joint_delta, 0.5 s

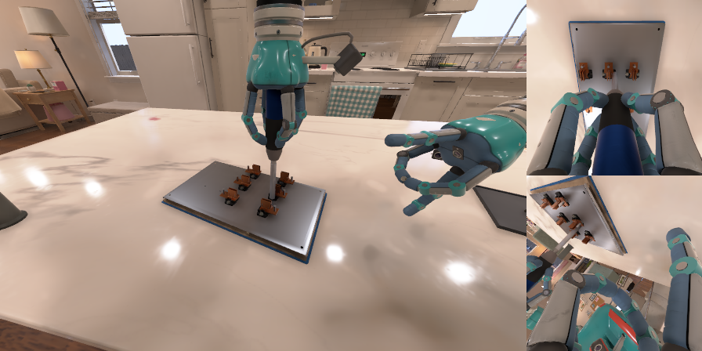R joints 23 39 -14 103 98 -89 -154, 390 -180 108, -17 80 -57, -98 -20 1, 0, tips 0 -5 111, 76 0 122, 0 6 111, -82 0 119. L joints 88 25 -74 87 -91 88 -77, 443 11 152, 0 -1 -100, -91 -41 1, 24, tips 0 20 121, 17 0 121, 0 -17 121, -19 0 121. Torso joints 410. Base. Camera 165 7 261, 83 7 -56, 8 -100 0

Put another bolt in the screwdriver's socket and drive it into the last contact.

R500500500501500500501500t500505497i500500500m500491493r497500498 L507504507500513508501485t500473482i462500467m500539467r539500468 B500500500
